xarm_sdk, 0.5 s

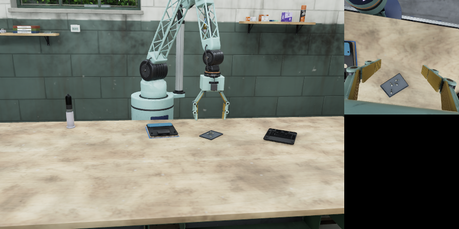R 491 162 64, 0 0 -100, 30 95 0, 147. Base. Camera 1893 -715 580, -87 40 -29, 41 91 2
arm.set_servo_cartesian([491.1, 162.1, 63.6, 179.9, -0.1, 162.3])
arm.set_gripper_position(712)
base.move(0.0, 0.0, 0.0)

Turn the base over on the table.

arm.set_servo_cartesian([491.3, 162.2, 63.3, 180.0, -0.1, 162.3])
base.move(49.6, 150.0, -2.3)
